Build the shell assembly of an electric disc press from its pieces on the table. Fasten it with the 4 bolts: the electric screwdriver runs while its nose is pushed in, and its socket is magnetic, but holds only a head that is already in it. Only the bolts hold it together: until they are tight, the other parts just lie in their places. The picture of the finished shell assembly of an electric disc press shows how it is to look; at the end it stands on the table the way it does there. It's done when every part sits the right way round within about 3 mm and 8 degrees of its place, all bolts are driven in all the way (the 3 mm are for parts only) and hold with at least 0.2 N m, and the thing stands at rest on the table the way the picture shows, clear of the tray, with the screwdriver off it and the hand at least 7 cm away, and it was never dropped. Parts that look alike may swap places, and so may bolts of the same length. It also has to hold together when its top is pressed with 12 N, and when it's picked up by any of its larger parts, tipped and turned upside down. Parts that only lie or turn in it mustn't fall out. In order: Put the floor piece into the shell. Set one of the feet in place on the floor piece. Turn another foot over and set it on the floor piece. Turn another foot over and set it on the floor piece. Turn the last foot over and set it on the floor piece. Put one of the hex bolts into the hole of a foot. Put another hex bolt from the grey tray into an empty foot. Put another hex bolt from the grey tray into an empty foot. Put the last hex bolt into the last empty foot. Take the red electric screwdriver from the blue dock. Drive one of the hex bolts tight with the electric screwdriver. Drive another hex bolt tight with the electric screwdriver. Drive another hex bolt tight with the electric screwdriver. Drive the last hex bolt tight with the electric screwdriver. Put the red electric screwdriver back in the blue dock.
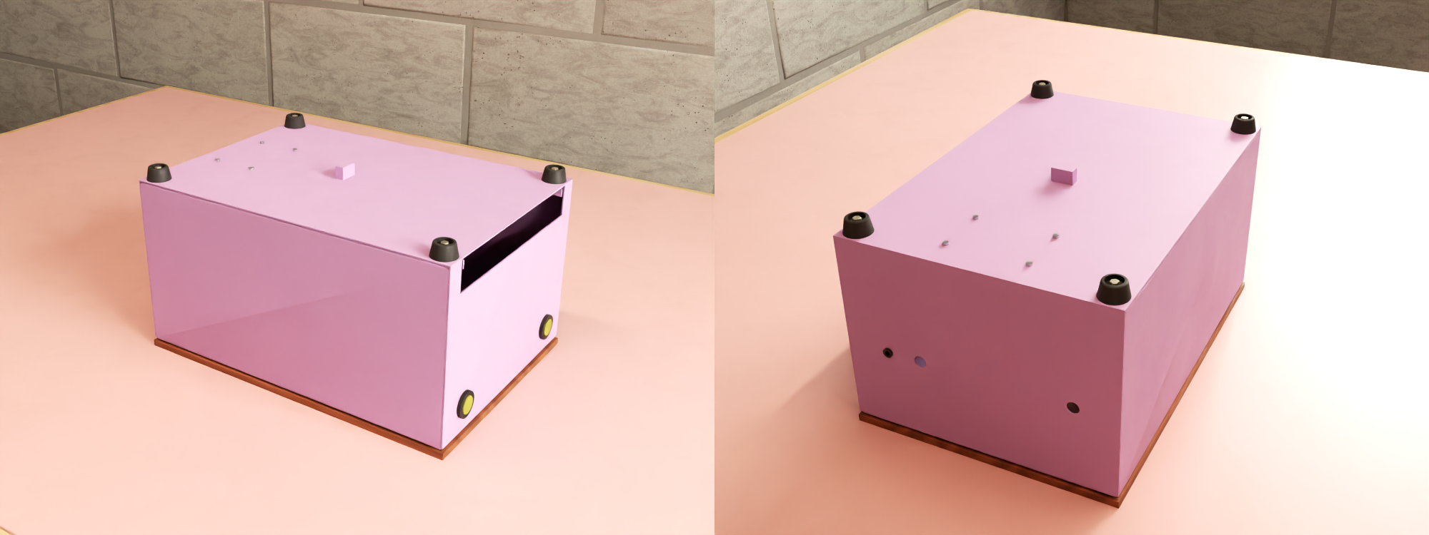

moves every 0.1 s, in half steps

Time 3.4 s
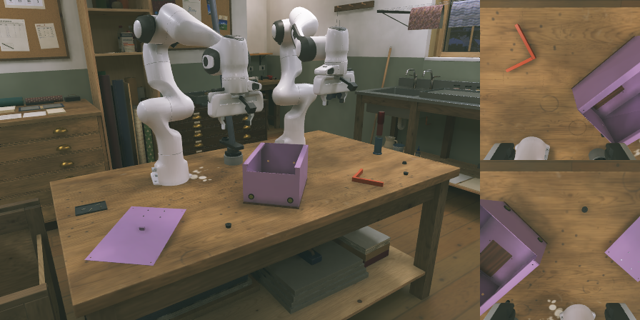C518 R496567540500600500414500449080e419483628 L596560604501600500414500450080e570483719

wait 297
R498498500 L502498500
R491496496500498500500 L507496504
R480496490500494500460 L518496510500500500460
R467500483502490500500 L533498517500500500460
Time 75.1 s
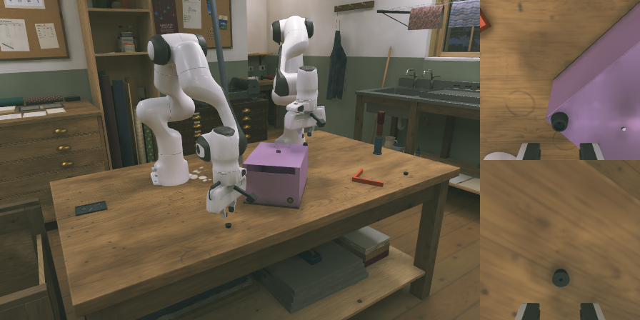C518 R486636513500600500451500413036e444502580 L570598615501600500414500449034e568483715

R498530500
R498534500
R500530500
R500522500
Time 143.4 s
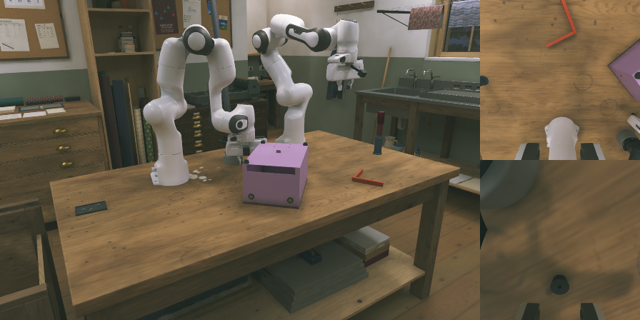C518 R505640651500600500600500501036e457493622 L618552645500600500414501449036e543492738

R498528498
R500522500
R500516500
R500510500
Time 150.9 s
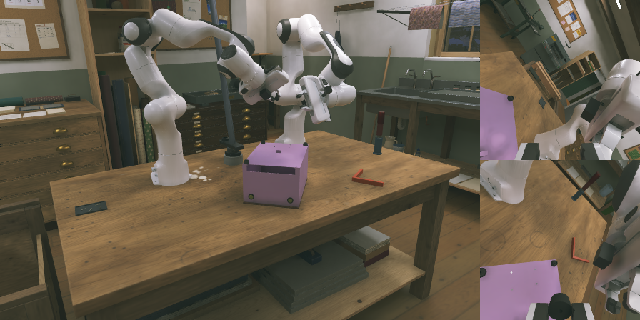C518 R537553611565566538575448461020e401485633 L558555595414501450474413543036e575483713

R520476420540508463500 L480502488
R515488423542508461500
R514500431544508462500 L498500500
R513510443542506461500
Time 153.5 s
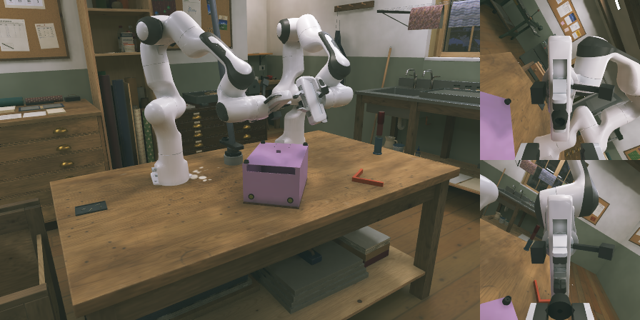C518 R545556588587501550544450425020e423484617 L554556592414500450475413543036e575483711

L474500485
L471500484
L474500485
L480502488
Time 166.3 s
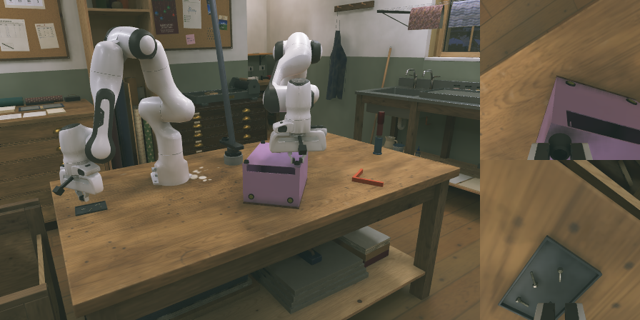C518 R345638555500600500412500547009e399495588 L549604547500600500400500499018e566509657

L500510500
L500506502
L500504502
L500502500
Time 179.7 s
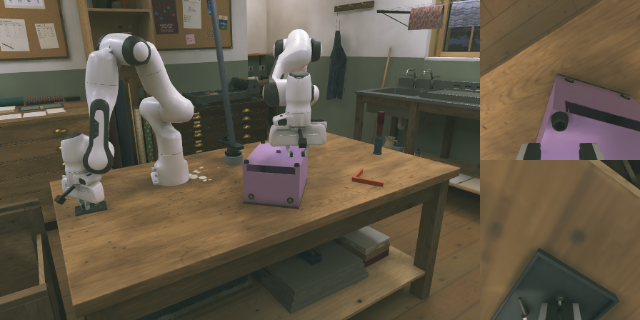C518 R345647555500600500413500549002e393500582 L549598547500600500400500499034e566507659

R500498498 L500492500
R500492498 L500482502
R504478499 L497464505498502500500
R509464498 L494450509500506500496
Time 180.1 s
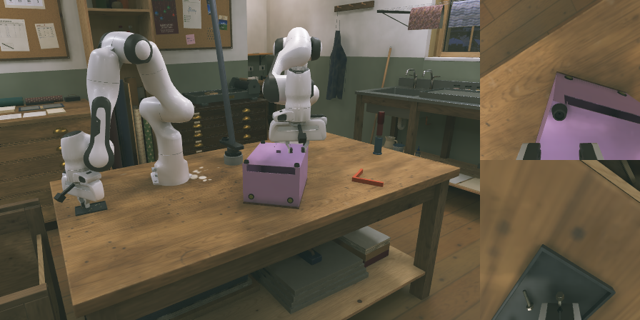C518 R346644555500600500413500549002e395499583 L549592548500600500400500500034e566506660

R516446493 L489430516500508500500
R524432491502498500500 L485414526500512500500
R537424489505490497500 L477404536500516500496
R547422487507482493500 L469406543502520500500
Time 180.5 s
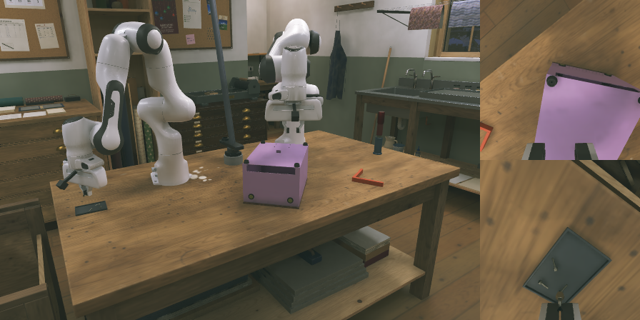C518 R352630552501600502411500545002e404490595 L545574554500600499401500510026e566499668

R558426487510472492500 L464410550502522500496
R566430487513464488500 L463414554500522500500
R574436488515456485500 L460418557500524500496
R578438489516450481500 L457424561500524500500
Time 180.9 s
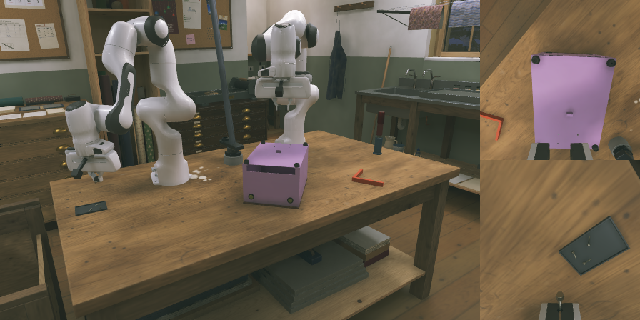C518 R366615550507599512402505519002e406485616 L537556565500600499404500527018e566492680

R582444488516450479500 L459432561502524500500
R584446486517452477500 L459438561502526500500
R590450487515452476500 L465452554502524500500
R595452486511452474500 L467464544500520500500
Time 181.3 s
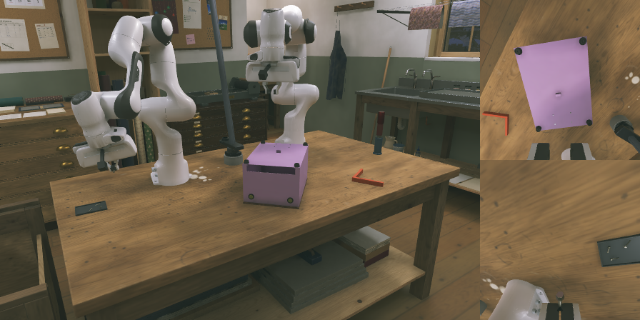C518 R385604547515595527403520484002e407484625 L528544578500600499410500544018e566487691

R598454489511454474500 L477480532502514498503
R598456491512456472500 L488490520502508500500
R599460493510458471500 L494498509502504500496
R601462495508460469500
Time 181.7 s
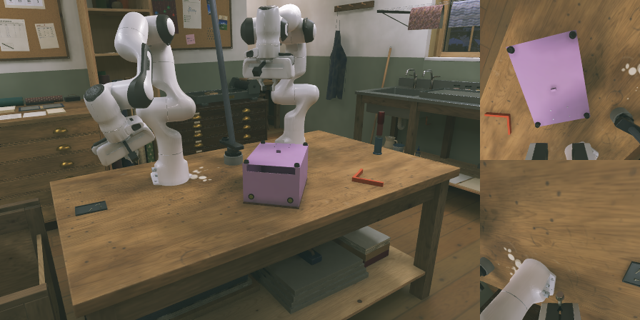C518 R405595546522589540419540457002e408484625 L526542582500600500413500550021e566486695

R602462498508460469500 L498500502500500500500
R602462500509462467500
R602464502507462465500
R601466506505464464500
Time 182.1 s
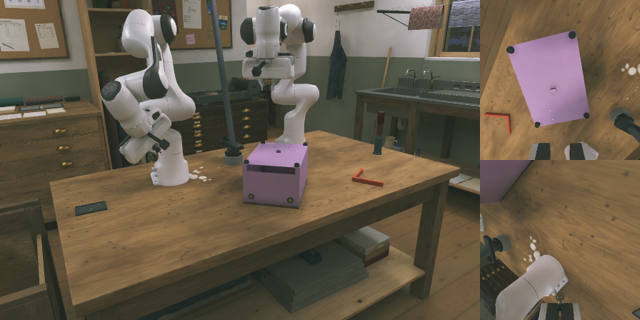C518 R427587546529581552446558440002e409484623 L526542582500600500413500549017e566486695

R602468508503466464500
R602470508503466462500
R604472510503468462500
R604472512504470460500
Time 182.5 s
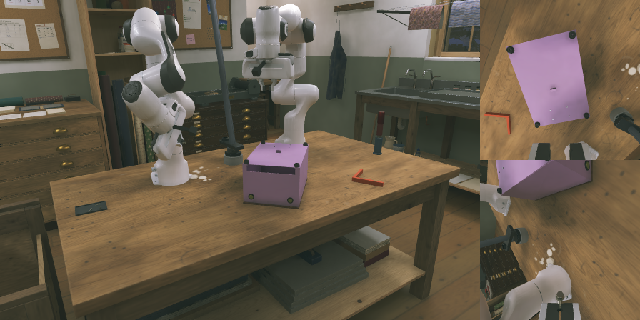C518 R448581549535571561479570431002e412484619 L526542582500600500413500549017e566486695

R603472516502470458500
R605474517501470455500
R604476521501472455500
R603476525501472453500
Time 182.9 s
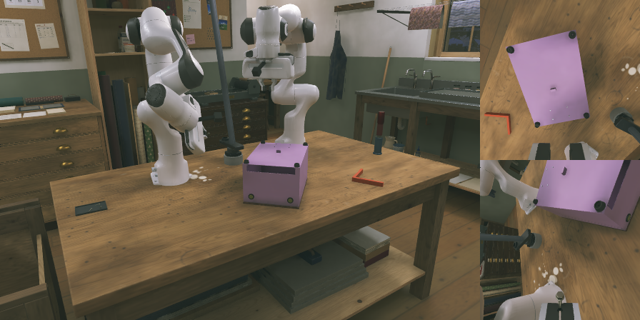C518 R469576553540559570517571431002e417484614 L526542582500600500413500549017e566486695

R602476528500474449500
R600476528498474447500
R600478532499476445500
R599480534499478443500
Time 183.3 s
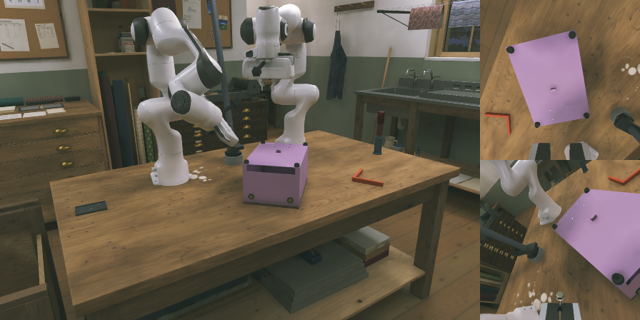C518 R490571560544543578555556438002e423485610 L526542582500600500413500549017e566486695

R595482537499480443500
R590484538498484440500
R584486541498486440500
R579490542497488442500
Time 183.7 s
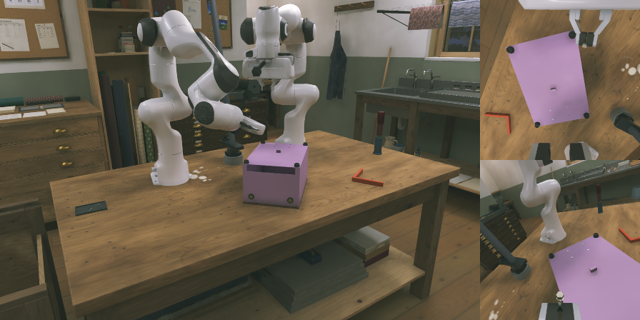C518 R508567569548526584581525446002e429486607 L526542582500600500413500549017e566486695

R575496543498492451500
R571500545498494461500
R561504543500496471500
R549504538500498482500
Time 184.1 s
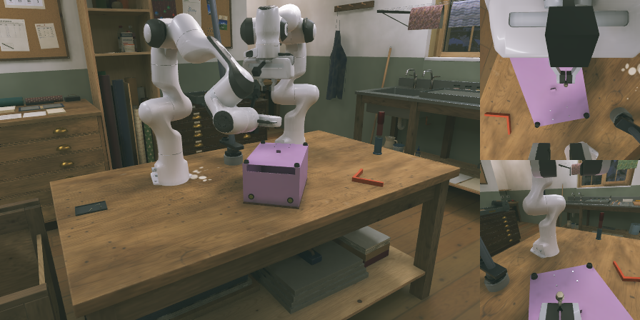C518 R521567578548515586587503451002e435488605 L526542582500600500413500549017e566486695

R535506529
R523506519501502496500
R513504509
hold
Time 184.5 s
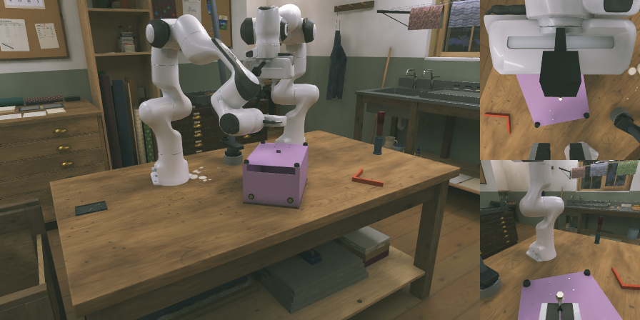C518 R525568582549513586587500451002e437488605 L526542582500600500413500549017e566486695

hold
hold
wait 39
L500506500
L500514500
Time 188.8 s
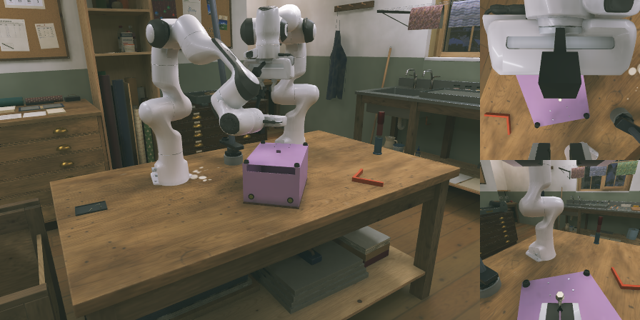C518 R525568582549513586587500450002e437488605 L526543582500600500413500549017e566486695

L500524500
L500532498
L500536498
L500536500
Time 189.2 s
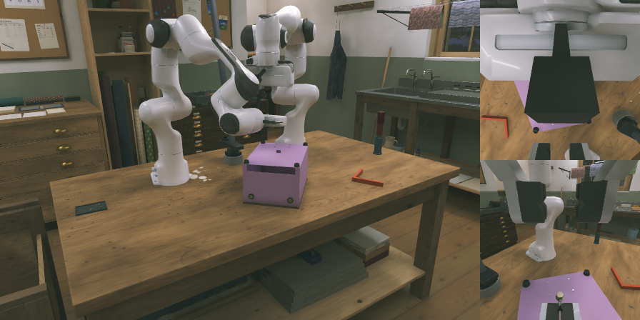C518 R525568582549513586587500450002e437488605 L526550581500600500413500549017e566487694

L498536500
L498538500
L500538500
L500534500
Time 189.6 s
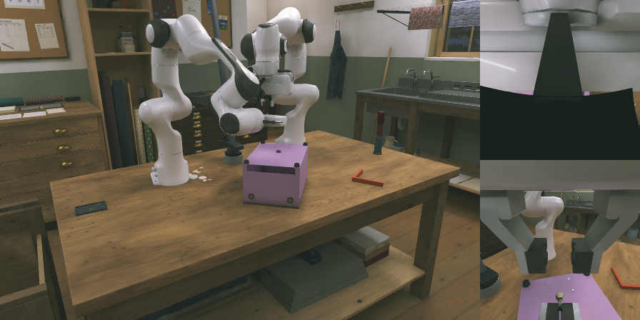C518 R525568582549513586587500450002e437488605 L525557581500600500413500549017e566487693

L500532500
L500530500
L500524500
L500516500
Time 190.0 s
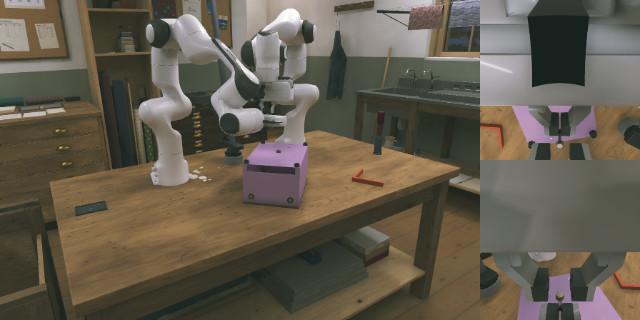C518 R525568582549513586587500450002e437488605 L525563581500600500413500549017e566487692

L500510500
L500508500
hold
L500504500
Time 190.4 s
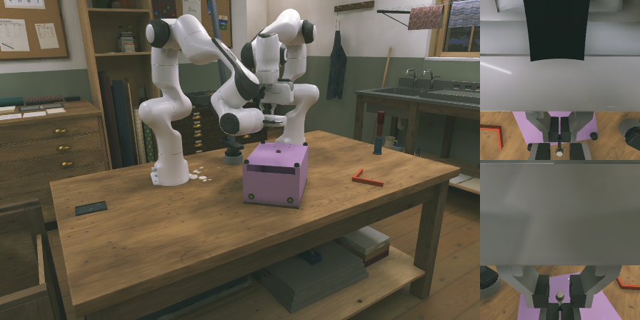C518 R525568582549513586587500450002e437488605 L525565581500600500413500549017e565487692

L500502500500500500483
hold
hold
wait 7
R500500500500500500514
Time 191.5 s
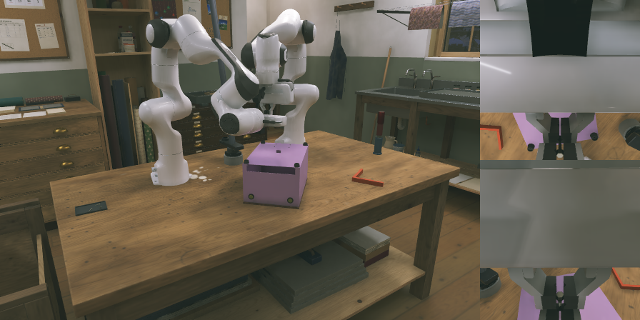C518 R525568582549513586587500450002e437488605 L525565581500600500413500549006e566487692

R500500500500500500511
hold
hold
hold
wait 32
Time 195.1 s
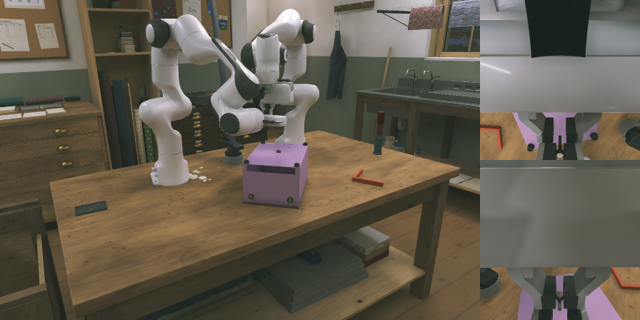C518 R525568582549513586587500450013e437488605 L525565581500600500413500549006e566487692

R499500496
R494498489
R484498476
R474498466 L502500500
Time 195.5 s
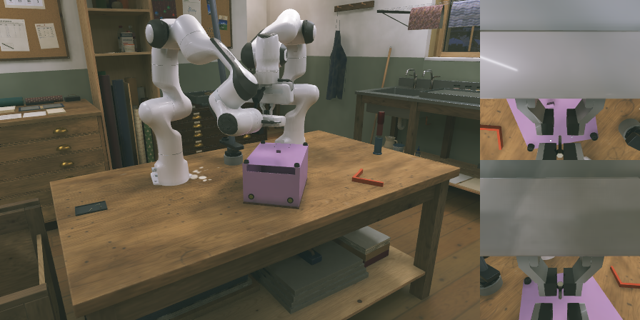C518 R524568579549513586587500450013e437488605 L525565581500600500413500549006e566487692

R456498453 L509502506
R441498446500500500496 L518506514498498500500
R426504441 L530514522498494502500
R417508445 L541518531498492502500
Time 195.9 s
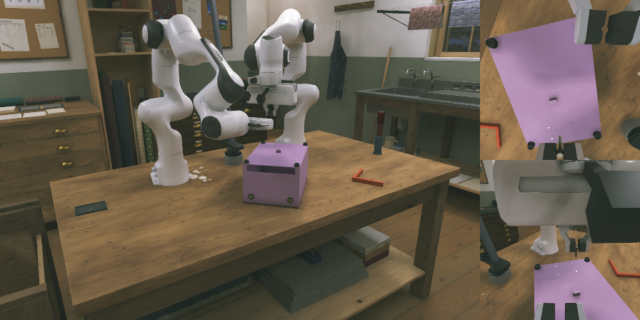C518 R510568567550513586587500450008e435489601 L530567585500600499412500547006e567486695

R410510448 L555526541498492502500
R405512453 L565530552496490501500
R402514460 L575536556496490501500
R399514466 L574538558498490502500
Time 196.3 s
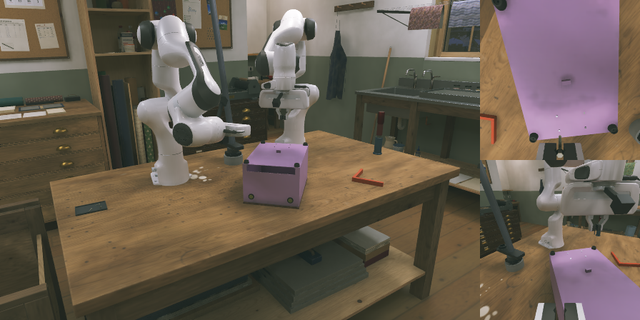C518 R489570557550513586586500450008e432490597 L544574596499600496409500541006e570484707

R398514470 L572542557498490500500
R397516474498498502500 L575542556496488499500e519498549
R396518477497498505500 L571546553496490501500
R398518480496498507500 L566550550498490502500
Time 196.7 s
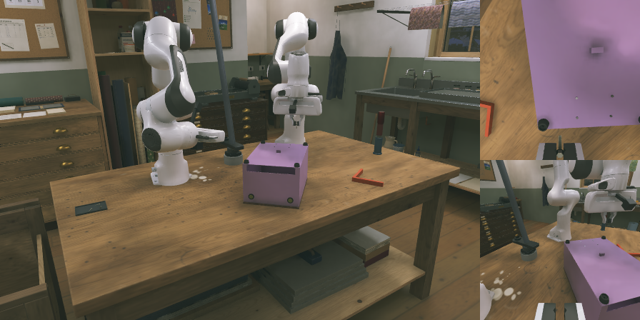C518 R470573553549515586587501450008e428490593 L558582606498600493406501534006e573483717

R398520482492500511500 L557556544498490502500
R397522486489502516500 L546558536498492502500
R396524490484502521500 L533556527
R398526492480502527500 L523548517500496500500
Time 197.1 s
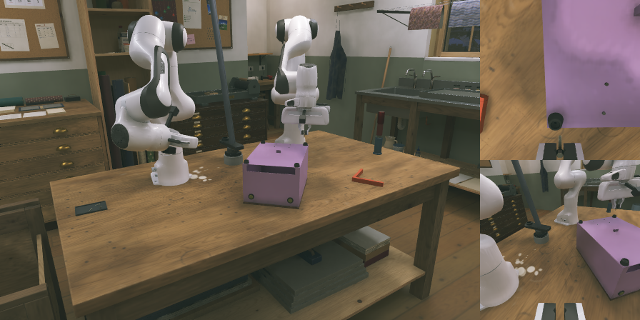C518 R445579549548529583585507448008e423490594 L569596614497600492404500529006e574483719

R399526494478504528500 L513532509
R398528498478504528500 L505518503
R398530502478504530500 L500508500
R398530502476506530500
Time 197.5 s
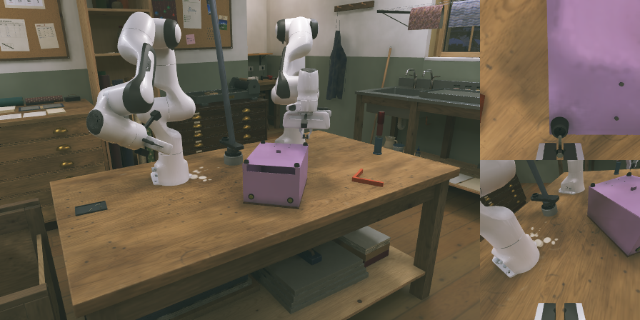C518 R426584549544548576581515444008e417487601 L570599615497600492404500528006e574483716

R397532504476508530500
R399534506476508528500 L500500500
R400536511474508528500
R402538511474510528500
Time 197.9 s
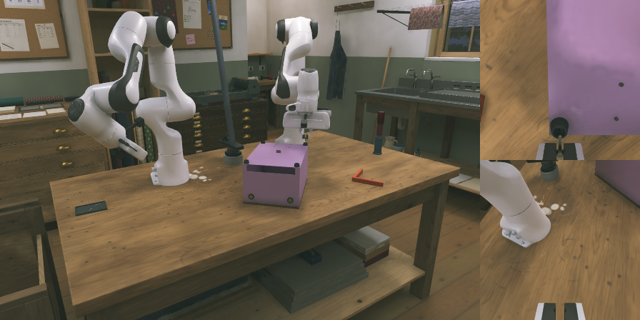C518 R402592551536570561572520434008e411485609 L570599615497600492404500528006e574483716

R404540512474510529500
R404542514472510529500
R405546516470512529500
R407552518470514529500
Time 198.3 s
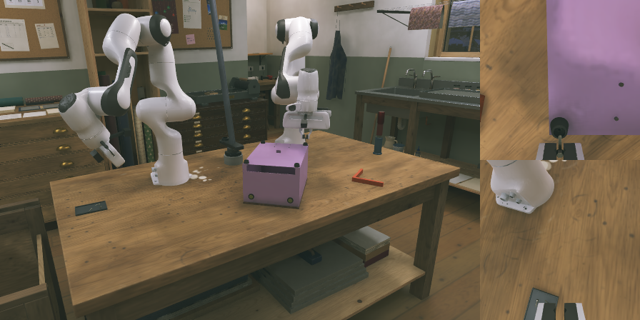C518 R384600553527585546563521425008e406484618 L570599615497600492404500528006e574483716

R411558519468516528500
R415562520466516528500
R421570519466516526500
R429578517466516526500
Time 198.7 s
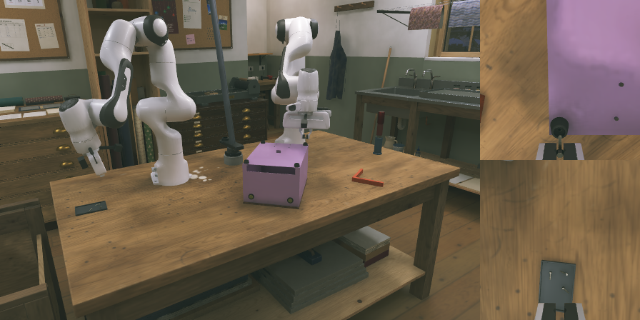C518 R363615558513597520549511413008e404484621 L570599615497600492404500528006e574483716

R444578515469514522500
R457572512474512517500
R464568509481510515500
R470566508485508513500
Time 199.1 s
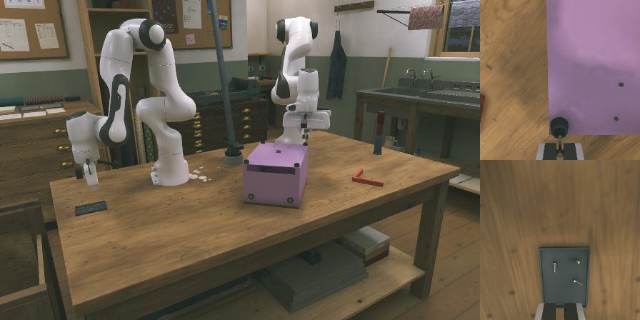C518 R354630561503600503541501409008e405487605 L570599615497600492404500528006e574483716

R478560508492506511500
R488546508
R495528503
R500512502500500502500
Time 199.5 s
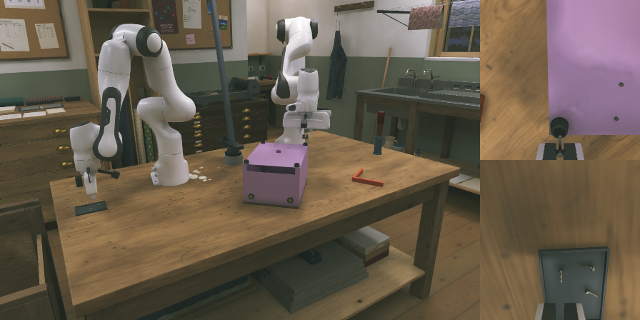C518 R352638562500600500539500408008e404493590 L570599615497600492404500528006e574483716

R500504500
hold
hold
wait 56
L500502500502500498500
